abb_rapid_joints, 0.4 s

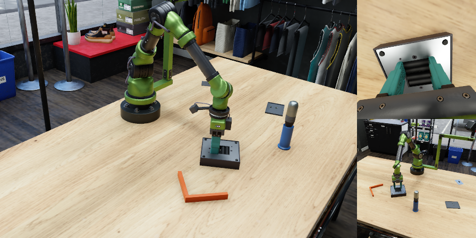R joints 29 33 26 106 -34 53 -37, 409 -60 43, 0 0 -100, -50 86 0, 48. Camera 931 -1023 732, -51 72 -48, 80 60 5
MoveAbsJ [28.8,33.2,25.8,106.2,-33.6,52.7,-36.7], vmax, fine, tool0;
g_MoveTo 47.5;

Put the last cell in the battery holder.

g_MoveTo 62.5;
